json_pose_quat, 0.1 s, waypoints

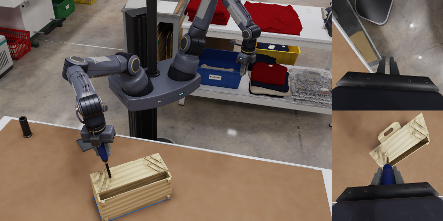R 503 -525 316, 3 9 -100, 61 79 9, 30. L 345 330 313, 0 -1 -100, -26 97 -1, 11. Base. Camera 1339 -798 1186, -66 43 -62, 54 84 2
{"right": {"position": [0.503, -0.525, 0.316], "rotation": [0.000, 0.324, 0.945, 0.046], "gripper": 0.030}, "left": {"position": [0.345, 0.330, 0.313], "rotation": [0.003, 0.132, -0.991, 0.005], "gripper": 0.011}, "base": [0.000, 0.000, 0.000]}

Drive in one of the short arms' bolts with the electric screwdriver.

{"right": {"position": [0.491, -0.531, 0.316], "rotation": [0.002, 0.323, 0.943, 0.079], "gripper": 0.000}, "left": {"rotation": [-0.003, 0.128, -0.992, 0.004]}}
